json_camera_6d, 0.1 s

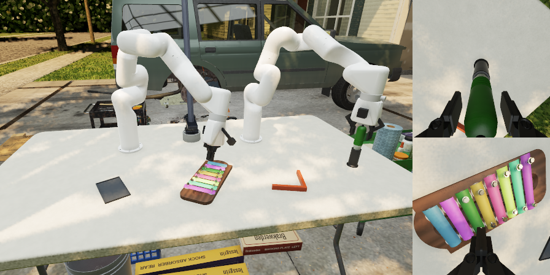R 19 75 1088, -18 98 13, -65 -2 -76, 0. L 673 -20 1108, 0 91 41, 64 32 -70, 59. Camera 1360, 0 -91 -41
{"right": {"position": [0.019, 0.075, 1.088], "rotation": [0.737, 0.221, -0.638, -0.652, -0.015, -0.758], "gripper": 0.000}, "left": {"position": [0.673, -0.020, 1.108], "rotation": [0.771, -0.260, 0.581, 0.637, 0.319, -0.702], "gripper": 0.059}}

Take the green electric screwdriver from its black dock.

{"right": {"position": [0.022, 0.073, 1.092], "rotation": [0.674, 0.139, -0.726, -0.719, -0.102, -0.687], "gripper": 0.000}, "left": {"position": [0.674, -0.020, 1.109], "rotation": [0.770, -0.262, 0.582, 0.638, 0.317, -0.701], "gripper": 0.021}}
